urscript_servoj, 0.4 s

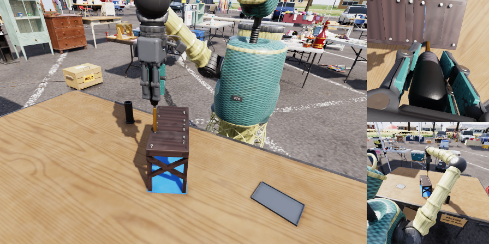R joints 137 26 53 81 -48 -87 116, 799 -142 335, 1 -1 -100, 97 24 1, 33. Torso joints 436. Base. Camera 1244 162 564, -77 -36 -53, -45 89 5
servoj([2.3995, 0.4611, 0.9239, 1.4151, -0.8372, -1.5248, 2.0216])
rq_move(180)
set_torso([0.436])
set_base([0.000, 0.000, 0.0000])

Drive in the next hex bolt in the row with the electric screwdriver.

servoj([2.3953, 0.4633, 0.9191, 1.4221, -0.8369, -1.5180, 2.0220])
rq_move(202)
